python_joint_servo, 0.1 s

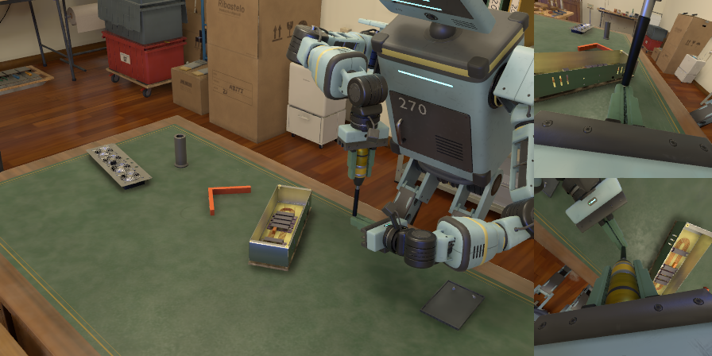R joints 129 3 -99 78 -75 84 11, 499 55 252, 1 3 -100, 89 -46 0, 32. L joints 59 27 -40 77 119 -74 95, 500 63 114, -17 -97 -18, -99 17 0, 2. Torso joints 426. Base. Camera 1550 775 918, -62 -62 -48, -71 70 2
right.servo_j([2.249, 0.044, -1.725, 1.363, -1.302, 1.458, 0.190])
right.gripper.move(0.032)
left.servo_j([1.038, 0.472, -0.692, 1.349, 2.084, -1.283, 1.660])
left.gripper.move(0.002)
torso.move(0.426)
base.move(0.000, 0.000, 0.000)

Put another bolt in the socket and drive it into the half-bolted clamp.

right.servo_j([2.245, 0.052, -1.728, 1.375, -1.307, 1.451, 0.194])
right.gripper.move(0.000)
left.servo_j([1.038, 0.471, -0.691, 1.350, 2.088, -1.283, 1.660])
left.gripper.move(0.000)
